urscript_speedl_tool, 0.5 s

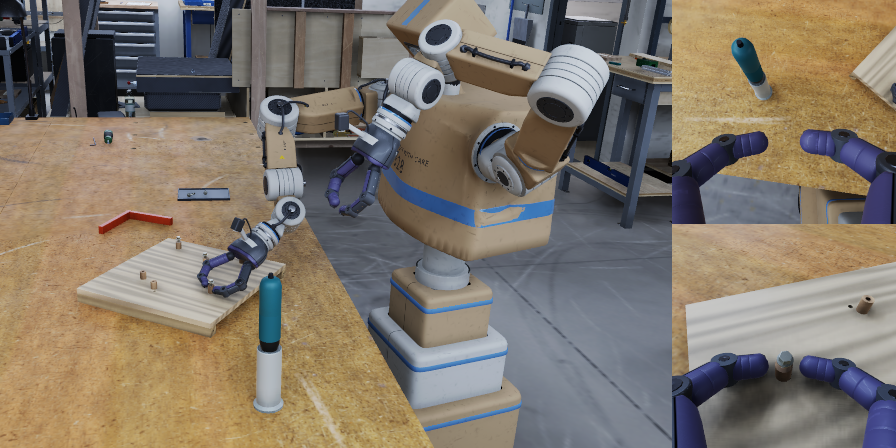R -225 642 1297, -63 49 -60, -69 -1 72, 22, tips 0 -20 130, 0 19 130. L 19 383 1074, -49 85 -21, -39 0 92, 23, tips 0 20 130, 0 -19 131. Base. Camera 1440, 2 35 94, 100 -5 0

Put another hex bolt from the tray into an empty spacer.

speedl(in_tool([0.058, 0.006, -0.041, -0.01, -0.03, 0.09]), a=5) # right
rq_move(211) # right
set_thumb([0.000, 0.000, 0.000]) # right
set_index([0.000, 0.000, 0.000]) # right
speedl(in_tool([0.000, 0.000, 0.000, 0.00, 0.00, 0.00]), a=5) # left
rq_move(209) # left
set_thumb([0.000, 0.000, 0.000]) # left
set_index([0.000, 0.000, 0.000]) # left
set_base([0.000, 0.000, 0.000])
